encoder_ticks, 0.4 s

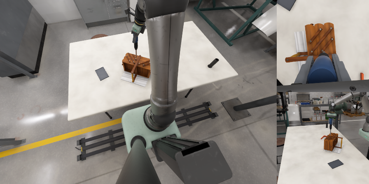R joints -3 25 -13 94 23 56 106, 596 -16 351, 16 21 -96, 80 -60 0, 34. Torso joints 583. Base. Camera -10 134 811, 39 -11 -91, -28 -96 0
2011,2329,1895,3121,2310,2689,3256,34,583,0,0,2048

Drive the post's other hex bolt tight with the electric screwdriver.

2041,2344,1889,3088,2315,2715,3228,24,583,0,0,2048
